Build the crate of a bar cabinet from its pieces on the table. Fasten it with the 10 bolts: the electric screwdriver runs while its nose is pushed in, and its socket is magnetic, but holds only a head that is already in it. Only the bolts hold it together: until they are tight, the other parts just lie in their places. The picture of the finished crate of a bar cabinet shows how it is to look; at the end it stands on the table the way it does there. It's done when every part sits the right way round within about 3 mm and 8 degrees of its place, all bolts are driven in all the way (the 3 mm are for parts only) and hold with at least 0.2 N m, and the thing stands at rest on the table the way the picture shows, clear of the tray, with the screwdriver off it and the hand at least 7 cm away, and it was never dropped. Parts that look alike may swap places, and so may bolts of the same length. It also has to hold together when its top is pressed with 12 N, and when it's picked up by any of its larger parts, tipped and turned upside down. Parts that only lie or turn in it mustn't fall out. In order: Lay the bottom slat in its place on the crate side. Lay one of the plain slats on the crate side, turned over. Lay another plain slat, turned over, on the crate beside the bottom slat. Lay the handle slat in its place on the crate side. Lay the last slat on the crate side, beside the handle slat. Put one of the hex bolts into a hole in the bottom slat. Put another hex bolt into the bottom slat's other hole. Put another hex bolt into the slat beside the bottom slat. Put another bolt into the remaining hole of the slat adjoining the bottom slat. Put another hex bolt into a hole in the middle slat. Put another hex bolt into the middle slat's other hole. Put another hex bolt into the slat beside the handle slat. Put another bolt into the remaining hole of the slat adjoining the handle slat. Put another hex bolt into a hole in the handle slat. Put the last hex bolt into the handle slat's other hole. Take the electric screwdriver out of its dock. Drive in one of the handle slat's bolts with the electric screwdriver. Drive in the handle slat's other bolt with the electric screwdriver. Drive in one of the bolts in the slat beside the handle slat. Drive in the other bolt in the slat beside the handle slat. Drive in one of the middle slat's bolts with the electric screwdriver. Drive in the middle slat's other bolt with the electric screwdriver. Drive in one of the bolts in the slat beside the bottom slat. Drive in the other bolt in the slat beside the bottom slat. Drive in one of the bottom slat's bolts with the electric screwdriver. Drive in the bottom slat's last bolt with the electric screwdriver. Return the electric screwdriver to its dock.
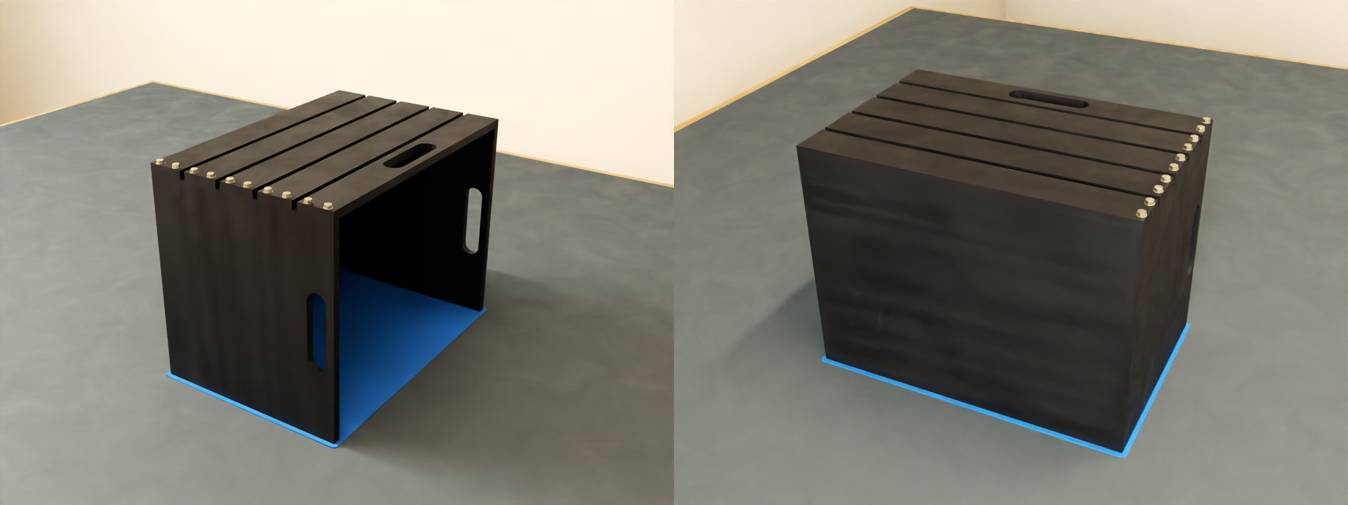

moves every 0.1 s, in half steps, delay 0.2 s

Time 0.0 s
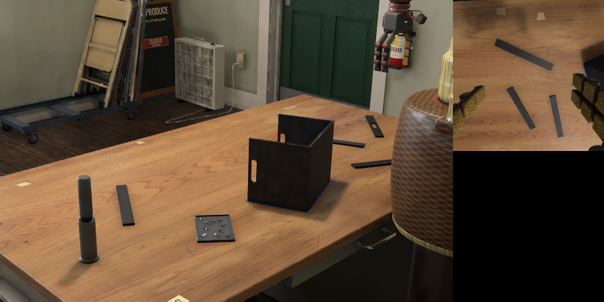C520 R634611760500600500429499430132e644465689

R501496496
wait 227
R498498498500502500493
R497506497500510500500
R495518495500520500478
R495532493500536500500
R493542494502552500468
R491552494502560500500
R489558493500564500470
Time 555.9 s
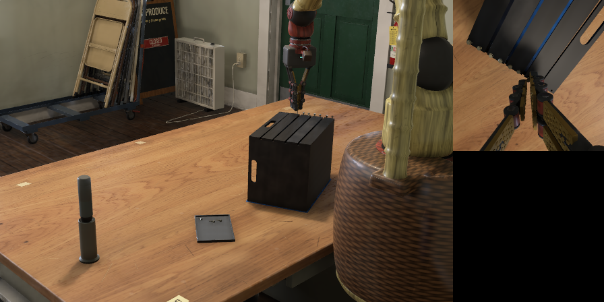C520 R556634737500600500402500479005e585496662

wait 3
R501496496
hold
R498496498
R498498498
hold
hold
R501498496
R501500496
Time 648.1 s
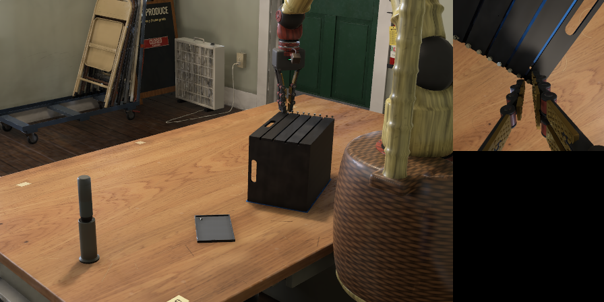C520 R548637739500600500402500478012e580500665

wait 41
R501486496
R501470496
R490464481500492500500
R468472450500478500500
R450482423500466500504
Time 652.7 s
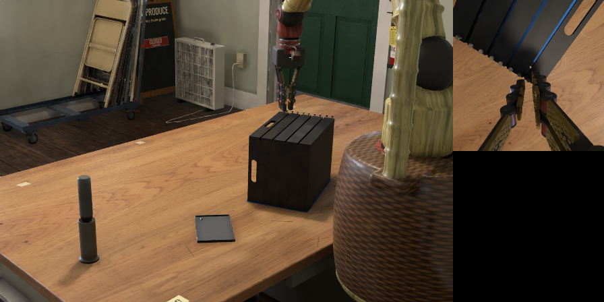C520 R548634739500600500402500478012e581499664

R442488413500460500500
R441492410500458500500
R439492410500460500500
R438492412500460500508
R440492414498458500500
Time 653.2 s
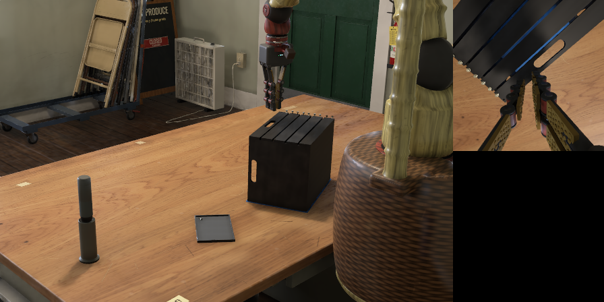C520 R534630719500600500415500447013e575491649

R440494414498458502500
R438496412498460502500
R439498410498460502505
R440500412498460502500
R442502415500460502500
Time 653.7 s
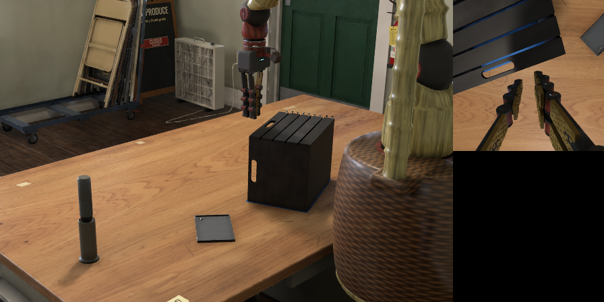C520 R519629698500600500437500422020e569488640

R443502417500458502500
R446500416498458502500
R450500413498460502500
R451506411498458502500
R448518414498456502500
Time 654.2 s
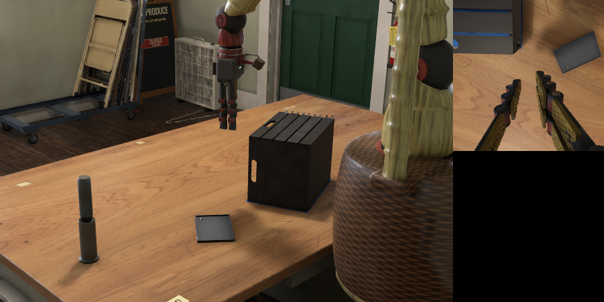C520 R503630675500600500471500404025e562487630

R455540430500456502500
R467568455500456502500
R482590473498458502500
R490600479498458502500
R492598480500460502500
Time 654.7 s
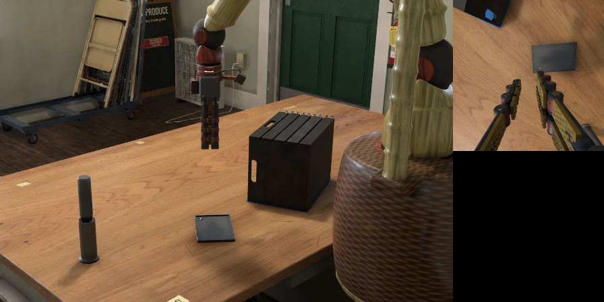C520 R490639656500600500511500401025e552491623

R493598478500460502500
R486594478500460502500
R486592480500462502500
R487578487502472502500
R495558495502486502500
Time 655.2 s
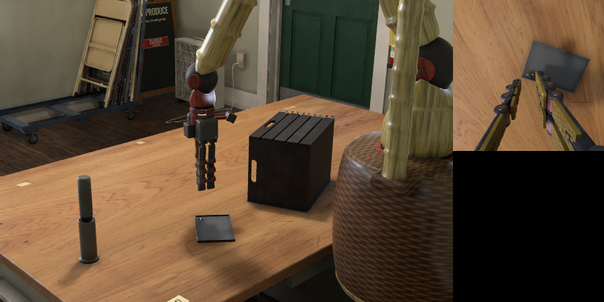C520 R487666649501600499547499412025e538508626

R502532500500494502500
R504510501
hold
hold
hold
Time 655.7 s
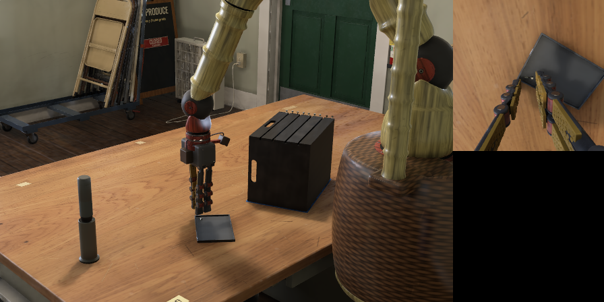C520 R484680648501600499559499419025e531518627

R502498500
hold
hold
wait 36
R502500500
R502506498500502502500
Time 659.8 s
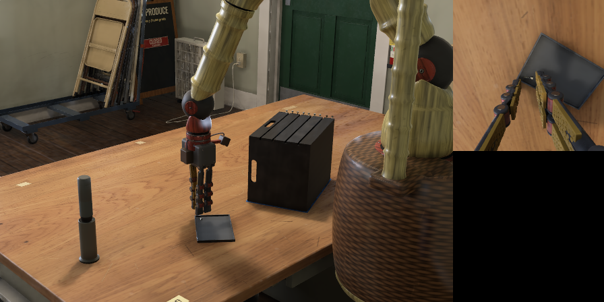C520 R484680648501600499559499419025e531518627

R504510499
R504510501
R504508501
R504508501
R504508501
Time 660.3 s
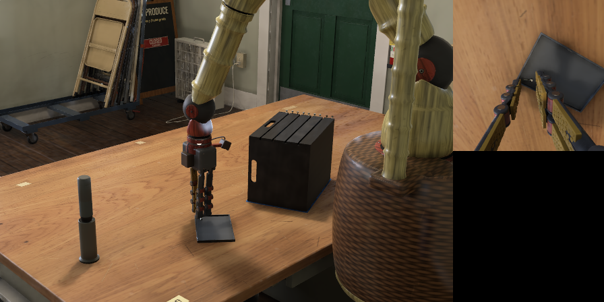C520 R485682648500600499558499419025e531520628

R504508501
R504508499
hold
hold
R502496500
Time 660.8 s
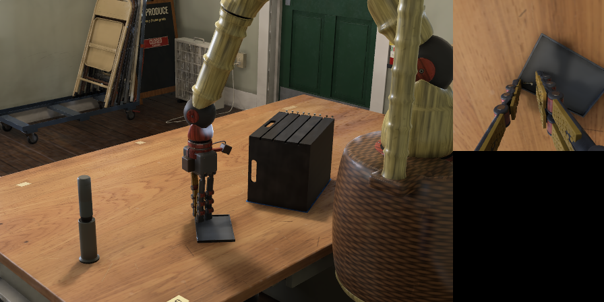C520 R485685648500600499558499419025e530522629

hold
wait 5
R505496495
R509498490
R512498484
R516498483
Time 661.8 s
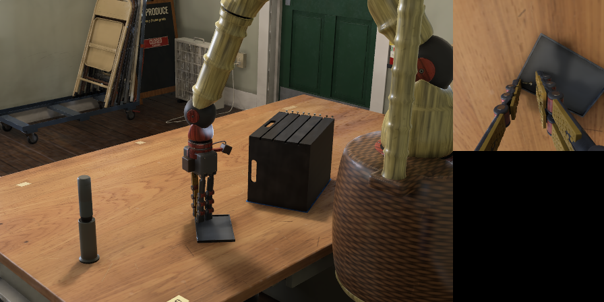C520 R485685647500600499558499419025e530522628

R516498483
R518498484500500500500
R516498483
R514498483
R511498488
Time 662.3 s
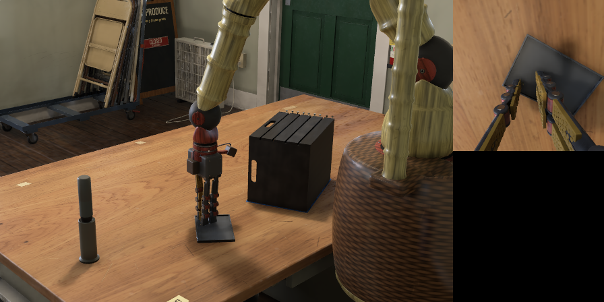C520 R489685642499600500558500419025e531520626

hold
hold
hold
hold
R502498498
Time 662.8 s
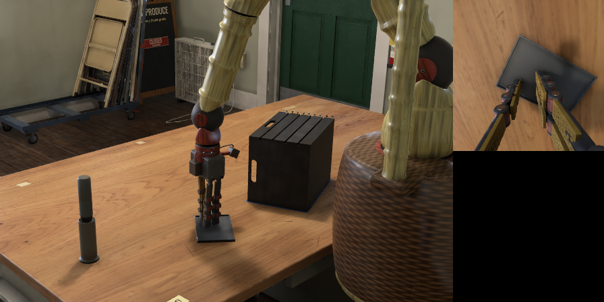C520 R490685641500600499558500419025e531520625

hold
hold
hold
hold
hold
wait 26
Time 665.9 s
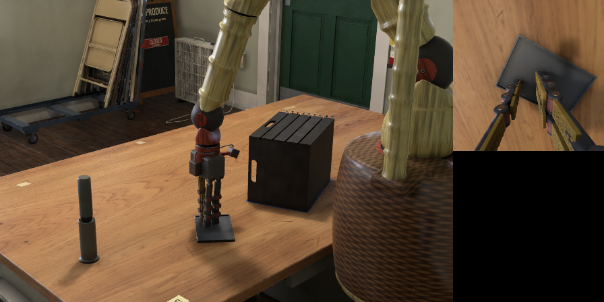C520 R490685641500600499558500419025e531520625

R502488500500494500500
R502480500500486500495
R500480500502468500500
R502488500500450500491
R502494500500440500500
R500494502500438500488
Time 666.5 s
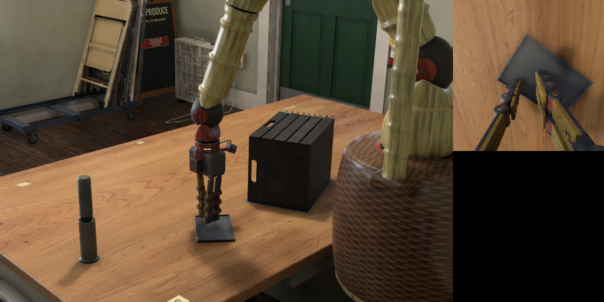C520 R490683641500600500571500430025e532518624

R500494502500436500500
R502492500500434500500
R502492500500434500500
R502492502500436500500
R502492502500436500500
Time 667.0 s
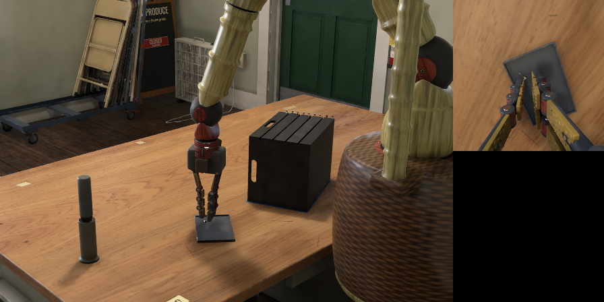C520 R490682641500600500599499487012e532517624

R502492500500436500500
R500492500500438500500
R502494500500444500500
R502494502500458500500
R502494502500472500500
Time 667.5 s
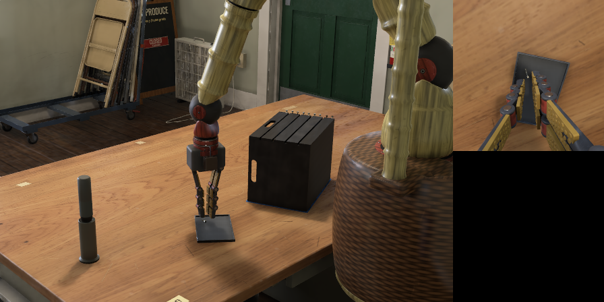C520 R489681642501600500592499539012e532517624

R502494502500486502500
R502496500
R502496498500500500500
R502496498
hold
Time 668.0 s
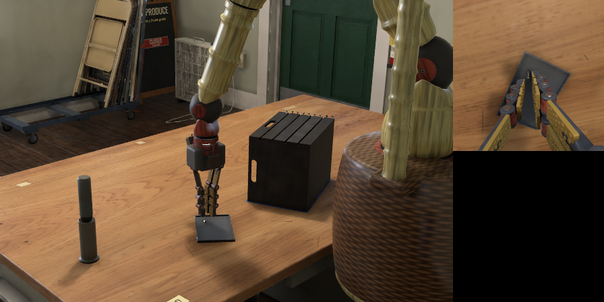C520 R489680642500600500584500554012e533516625

hold
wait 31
R502500500
R504504499500498500500
R505508497
R505508497
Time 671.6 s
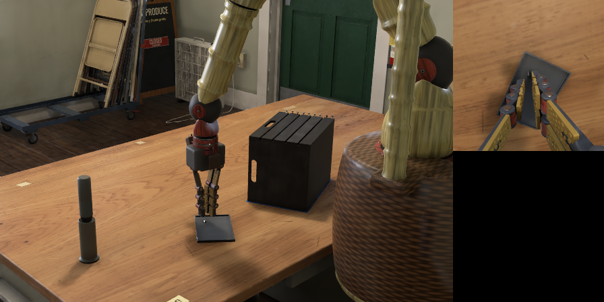C520 R489680642501600500584499554012e532517625

R502508498
R502508500500498500500
R502510502
R502508502
R504508501
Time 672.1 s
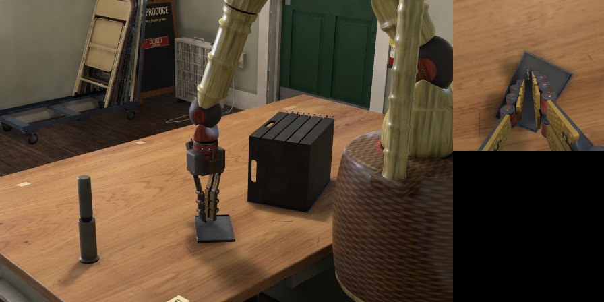C520 R490684642501600500583499556012e531520625

R504510499
R504508499
hold
R502496500
R502498500
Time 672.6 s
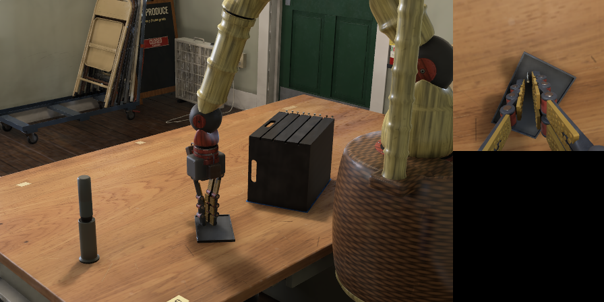C520 R490687642501600500583499556012e530522625

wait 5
R502498500500500500494
R502498500500500502494
R502498500500500502494
hold
R502498500500498500489
hold
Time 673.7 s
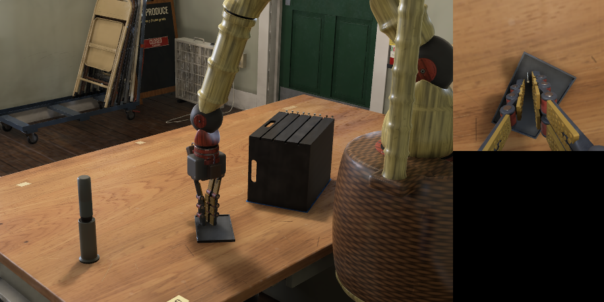C520 R490686642501600499583500556011e530521626

hold
hold
hold
hold
hold
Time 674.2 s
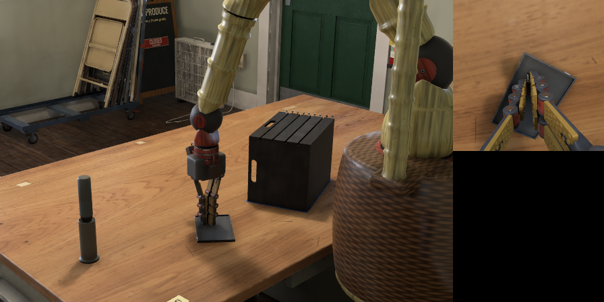C520 R490687642501600499583500556006e530522626

hold
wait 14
R502494498
R502480498
R503460497500504500500
R504444501500526500500
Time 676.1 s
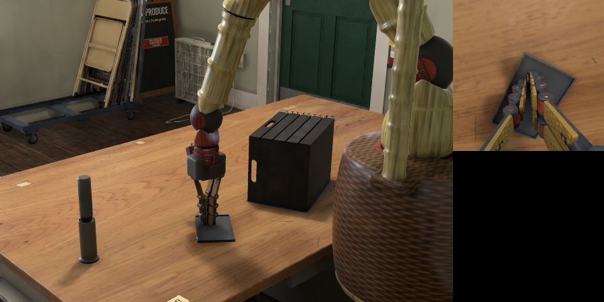C520 R490686642501600499583500556006e530521626

R507438506500548500500
R510438509500562498500
R512442509500568498500
R512442509500570500500
R512440509500570500500
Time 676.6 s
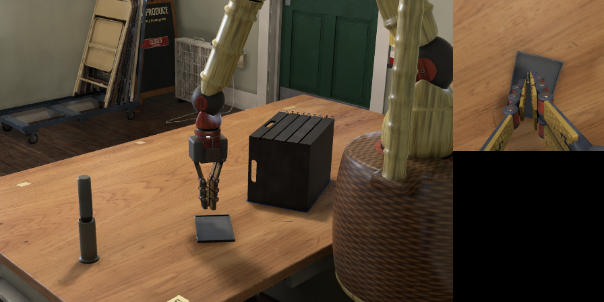C520 R491673642500600500596500529006e536511624

R512440511500570500500
R512442511498570500500
R510442510498570500500
R510440509500570498500
R510440509500570498500
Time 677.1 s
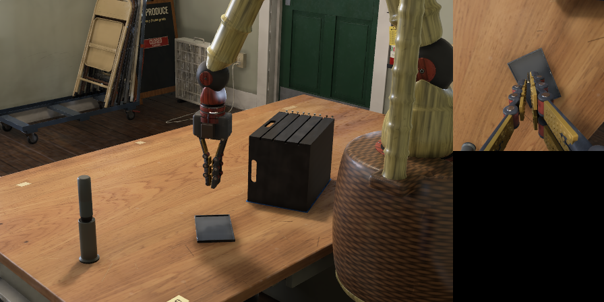C520 R493659645500600500594500466006e545500622

R508442510500570500500
R511442513498570500500
R513442515498570500500
R511440513500570500500
R511440513500570498500
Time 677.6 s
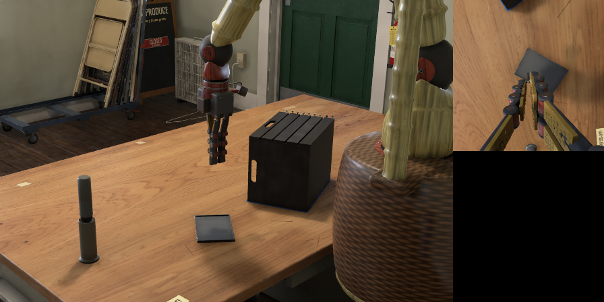C520 R495644648500600500554500416006e553491620

R519450517500570498500
R525462524500570500500
R534474532500570500500
R539484538498570500500
R540492540500570500500
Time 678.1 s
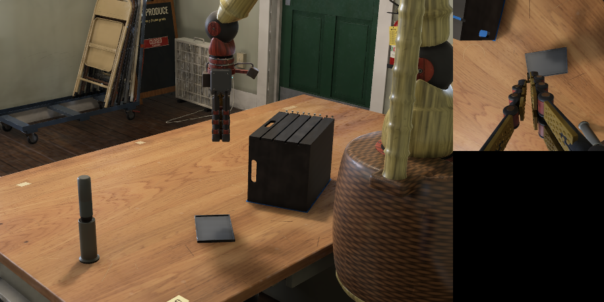C520 R499630652500600500492500400006e562484619

R540496542500570500500
R542498542500570498500
R542498542500570498500
R542500542502570500500
R542502542502570500500
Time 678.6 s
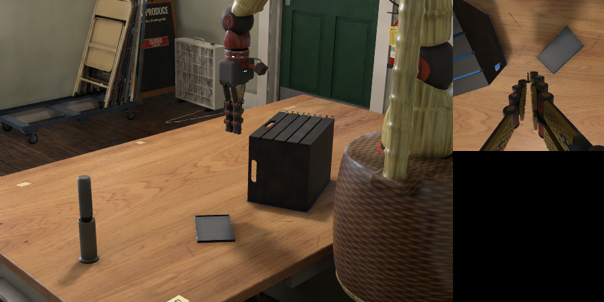C520 R509629663500600499433499426006e568482623

R542502540500570500500
R542502540500570498500
R543504543500570498500
R541504544500568500500
R539504544502566500500
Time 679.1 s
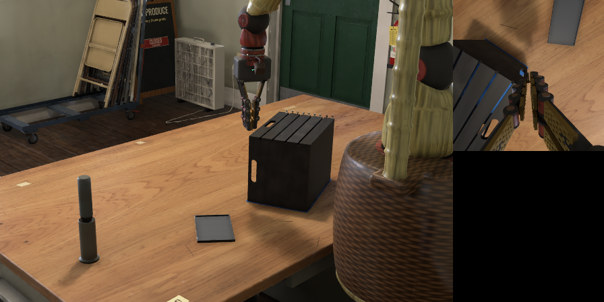C520 R519630674500600500402500482006e572482628

R537504537502562500500
R527512525502546500500
R516518512500526498500
R505514503500510498500
R502504500
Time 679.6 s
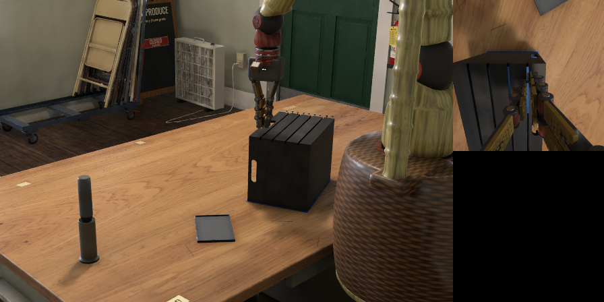C520 R529633685499600500408499540006e574484634

hold
hold
hold
hold
hold
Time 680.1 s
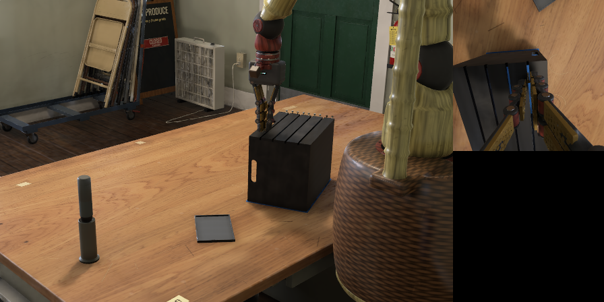C520 R529635685500600500409500542006e574485634

hold
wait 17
R502498498
R500504498500498500500
R500508498
R500510500500498502500
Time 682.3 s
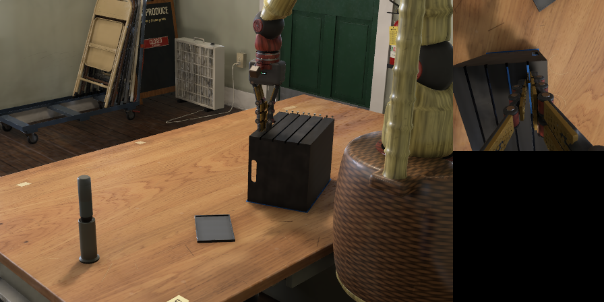C520 R529635685500600500409500542006e574485634

R500506502
hold
hold
hold
hold
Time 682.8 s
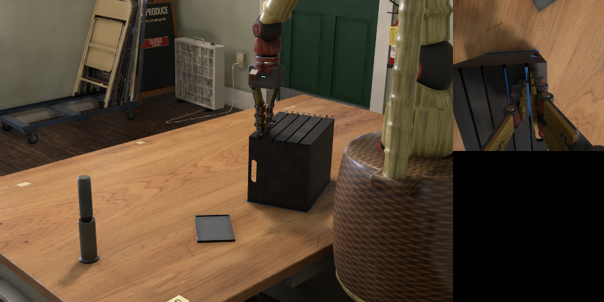C520 R529637685500600500408500540006e573486636

hold
hold
hold
R504498499
hold
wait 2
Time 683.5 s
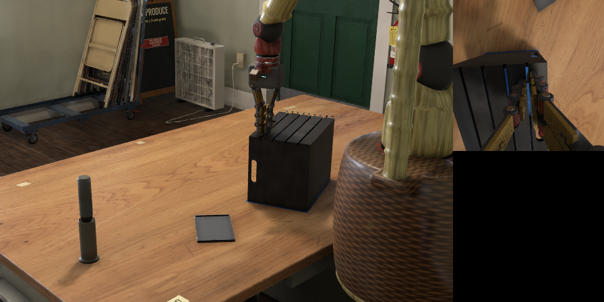C520 R529637685500600500408500540006e573486636

hold
hold
hold
hold
R504496501500500500514
R504496501500500500505
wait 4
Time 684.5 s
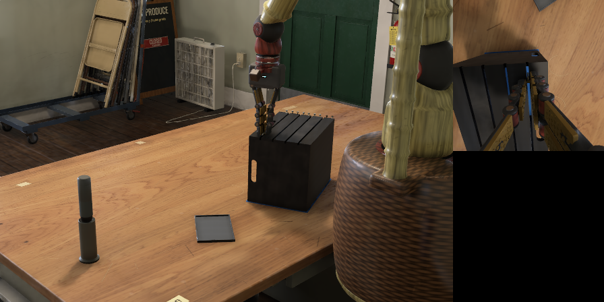C520 R529637685500600500408500540010e573486636

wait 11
R502498498
R501498496
R501498494
hold
R502498498
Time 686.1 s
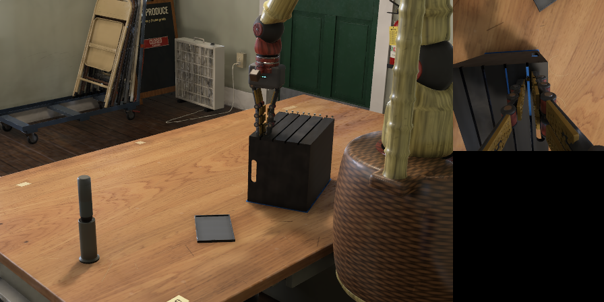C520 R529637685500600500408500540011e573486636

hold
hold
hold
hold
hold
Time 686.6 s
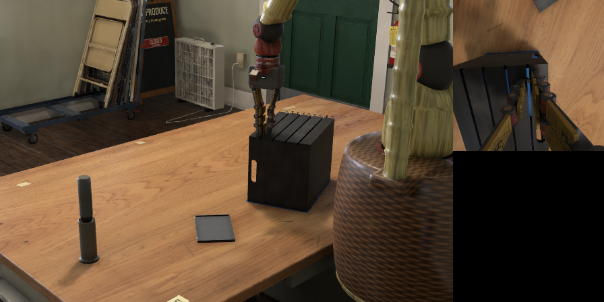C520 R529637685500600500408500540011e573486636

hold
R502498498502500500489
R504502499
R504502499500500500500
hold
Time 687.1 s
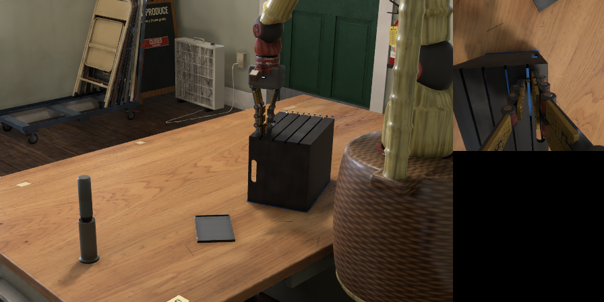C520 R529637685500600501408499540011e573486635

R502502500
hold
hold
hold
hold
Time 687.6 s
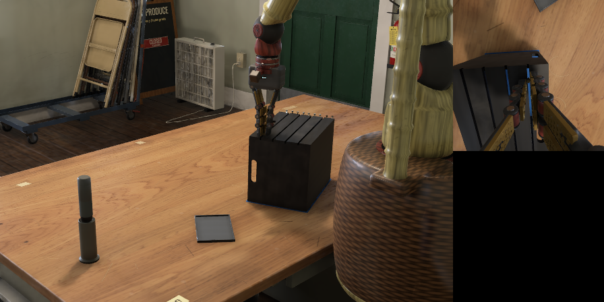C520 R529638684500600501408500540005e572486636

hold
hold
hold
R502492498
R501478494
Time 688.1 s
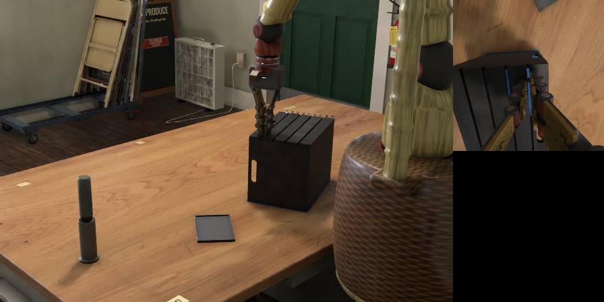C520 R529638684500600501408500540005e572486636

R501464494
R503462497
R508470512500496500500
R512482536498488500500
R519490562498478500500
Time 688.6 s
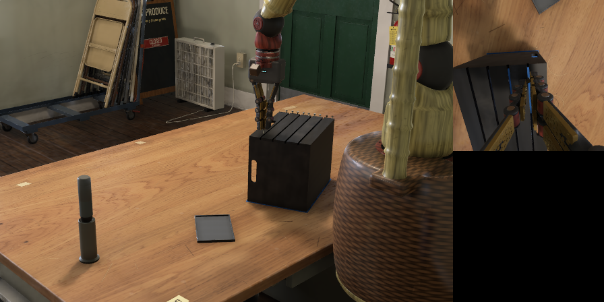C520 R529632684500600501408499540005e575483632

R524494583500470500500
R529494595502466500500
R530490599502466500500
R529492599502464498500
R527500598502464498500
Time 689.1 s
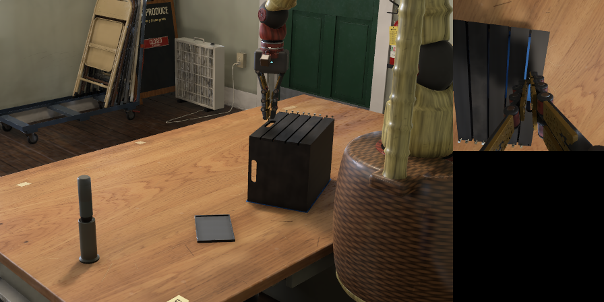C520 R534630704499600499401499517005e577487644

R526506600502464498500
R526506600502464498500
R524504592502470500500
R520504572502482500500
R515504551502492500500
